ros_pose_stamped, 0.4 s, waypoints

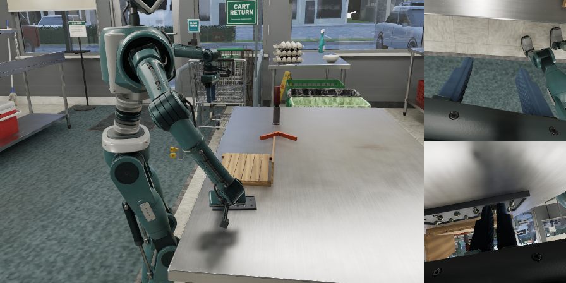R 268 -336 18, 10 79 -60, -99 12 0, 6. L 373 336 230, 0 0 -100, -50 -86 1, 56. Base. Camera -9 -1483 631, 19 93 -32, 98 -21 -2
right_pose: {position: {x: 0.2679, y: -0.3364, z: 0.0183}, orientation: {x: -0.594, y: 0.670, z: 0.295, w: 0.333}}
right_gripper: {position: 0.0062}
left_pose: {position: {x: 0.3734, y: 0.3358, z: 0.2297}, orientation: {x: 0.966, y: -0.260, z: -0.002, w: 0.002}}
left_gripper: {position: 0.0561}
base: {forward: 0.0000, left: 0.0000, turn_left: 0.000}

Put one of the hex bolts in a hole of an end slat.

right_pose: {position: {x: 0.2693, y: -0.3343, z: 0.0322}, orientation: {x: -0.608, y: 0.665, z: 0.294, w: 0.321}}
right_gripper: {position: 0.0004}
left_pose: {position: {x: 0.3734, y: 0.3358, z: 0.2299}, orientation: {x: 0.966, y: -0.260, z: -0.002, w: 0.003}}
base: {forward: 0.0001, left: 0.0000, turn_left: 0.000}
